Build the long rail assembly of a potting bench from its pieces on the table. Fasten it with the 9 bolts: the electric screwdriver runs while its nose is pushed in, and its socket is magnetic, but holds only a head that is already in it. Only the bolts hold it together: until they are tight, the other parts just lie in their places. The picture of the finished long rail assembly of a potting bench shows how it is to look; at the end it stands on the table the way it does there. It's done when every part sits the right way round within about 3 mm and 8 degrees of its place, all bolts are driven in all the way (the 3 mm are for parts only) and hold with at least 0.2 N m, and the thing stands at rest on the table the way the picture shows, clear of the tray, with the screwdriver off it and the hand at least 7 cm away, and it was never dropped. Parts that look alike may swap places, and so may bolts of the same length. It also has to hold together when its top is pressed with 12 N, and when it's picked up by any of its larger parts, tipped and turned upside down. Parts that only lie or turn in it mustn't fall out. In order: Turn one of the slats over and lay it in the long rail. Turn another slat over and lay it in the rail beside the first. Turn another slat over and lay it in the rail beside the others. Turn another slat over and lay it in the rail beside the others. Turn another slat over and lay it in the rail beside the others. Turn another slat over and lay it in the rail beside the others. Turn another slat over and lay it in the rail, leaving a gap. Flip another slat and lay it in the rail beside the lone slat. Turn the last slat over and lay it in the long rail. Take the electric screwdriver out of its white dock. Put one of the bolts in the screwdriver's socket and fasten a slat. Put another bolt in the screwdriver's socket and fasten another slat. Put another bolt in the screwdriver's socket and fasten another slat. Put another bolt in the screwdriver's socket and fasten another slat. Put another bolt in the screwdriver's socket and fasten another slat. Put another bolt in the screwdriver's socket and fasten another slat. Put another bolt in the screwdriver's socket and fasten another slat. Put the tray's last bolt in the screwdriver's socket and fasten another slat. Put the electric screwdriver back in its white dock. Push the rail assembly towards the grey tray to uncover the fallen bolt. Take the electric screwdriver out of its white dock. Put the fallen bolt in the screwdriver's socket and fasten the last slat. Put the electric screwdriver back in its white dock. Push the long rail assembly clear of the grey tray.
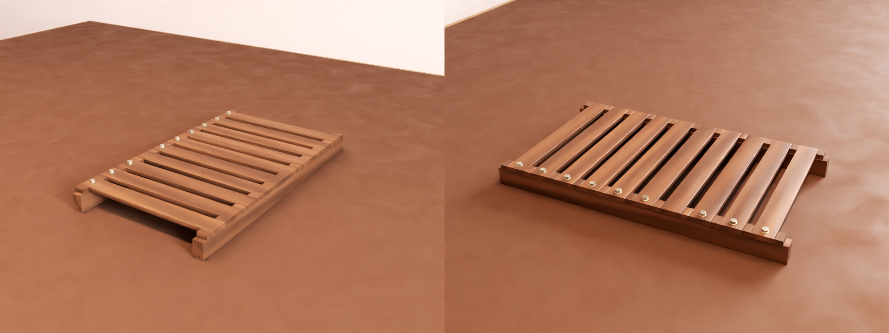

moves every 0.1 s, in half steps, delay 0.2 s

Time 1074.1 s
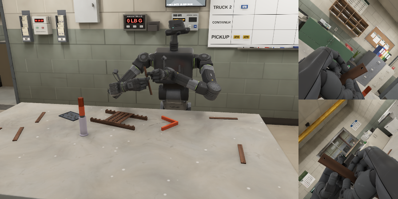C518 R497593627594486530526477406007t518530606i518562608m506544571r490540563l479539557e437630700 L490586621405501469471531590008t517469607i518438607m506455562r490457556l478458551e599617648

Rm500500497r500500497l500500498
Rm500500497l500500498
Rm500500497r499501497
Rm500500497l500501499
